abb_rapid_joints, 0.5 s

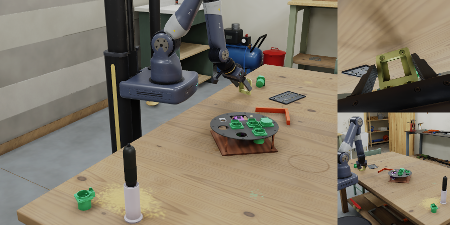R joints -4 41 130 -59 -36 9, 384 136 51, 38 53 -76, -84 55 -4, 72. Torso joints 467. Base. Camera 782 -1637 652, -37 85 -38, 92 39 -2
MoveAbsJ [-4.2,40.7,130.2,-59.4,-35.7,8.7], vmax, fine, tool0;
g_MoveTo 72.4;
Set_torso [466.8];
Set_base [0.0,0.0,0.0];

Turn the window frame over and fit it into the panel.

MoveAbsJ [-8.0,28.3,128.9,-48.5,-3.7,16.8], vmax, fine, tool0;
g_MoveTo 62.5;
